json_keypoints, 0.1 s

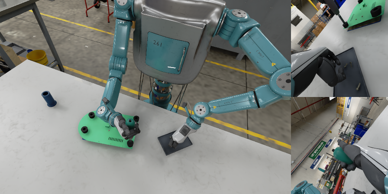R 510 49 976, -35 84 41, 92 38 0, 0, tips 64 97 78, 21 30 75, 5 29 61. L 427 191 773, 1 0 -100, -92 40 -1, 4, tips 18 -33 107, 18 -60 108, 7 -43 74. Base. Camera 790 129 1490, -61 -19 -77, -38 92 7
{"right": {"points": [551.8, -51.9, 927.2, 501.1, 45.6, 976.5, 519.6, 53.2, 976.4], "thumb": [63.7, 96.7, 78.2], "index": [20.9, 29.8, 74.9], "middle": [5.1, 28.9, 60.9]}, "left": {"points": [426.3, 191.3, 892.7, 416.2, 195.9, 772.6, 437.9, 186.6, 772.7], "thumb": [17.7, -33.3, 106.6], "index": [18.3, -60.3, 108.2], "middle": [6.6, -43.4, 74.1]}, "base": [0.0, 0.0, 0.000]}

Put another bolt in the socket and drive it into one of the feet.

{"right": {"points": [552.1, -52.8, 923.6, 501.9, 44.6, 973.5, 520.5, 52.2, 973.4], "thumb": [64.5, 96.0, 80.3], "index": [21.9, 32.8, 65.3], "middle": [5.5, 34.5, 56.9]}, "left": {"points": [426.6, 191.3, 892.4, 416.6, 195.9, 772.4, 438.3, 186.5, 772.5], "thumb": [17.8, -33.1, 106.9], "index": [18.2, -59.6, 107.8], "middle": [6.5, -43.5, 74.2]}}
